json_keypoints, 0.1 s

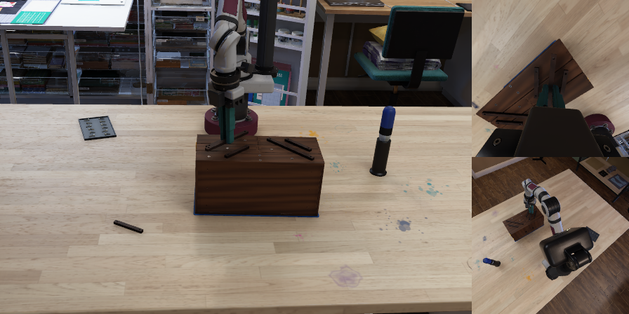R 427 -49 184, -6 7 -100, -75 -67 0, 8. Camera 1669 -161 808, -87 9 -48, 8 100 4
{"arm": {"points": [433.5, -56.7, 303.6, 437.0, -39.3, 184.1, 416.1, -58.0, 184.0]}}

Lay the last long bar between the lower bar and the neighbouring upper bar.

{"arm": {"points": [433.4, -56.7, 301.6, 434.0, -42.0, 182.1, 419.1, -55.3, 182.0]}}
